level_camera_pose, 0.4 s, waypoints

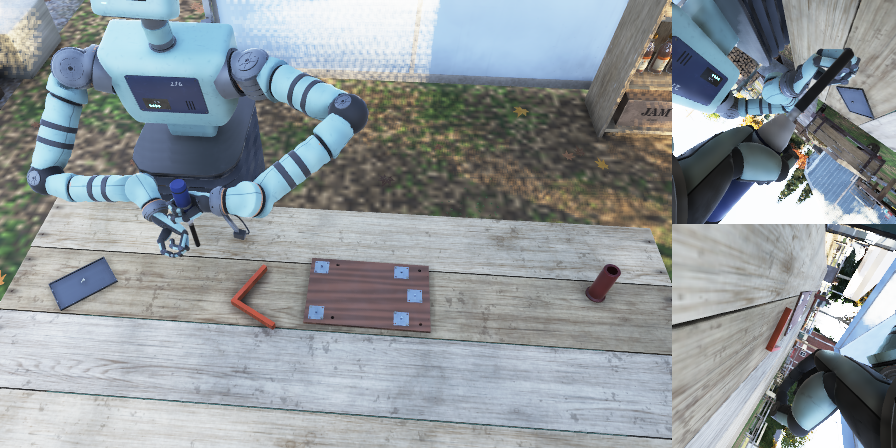R -411 1059 762, -5 42 -91, 100 0 -5, 0, tips 15 35 90, 16 44 91, 5 37 57. L -380 877 741, -82 7 -57, 56 -11 -82, 0, tips 31 -55 86, 16 -30 60, 5 -28 60. Base. Camera 1905, 0 77 64, 100 0 0
R397765440495542409600500495000t500500500i500500500m500500500 L405719435418507443556489418000t500500500i500500500m500500500 B500500500

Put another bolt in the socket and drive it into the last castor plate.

R407763440496522403600500496000t500502499i500499499 Lt498492495i501493483m500491487
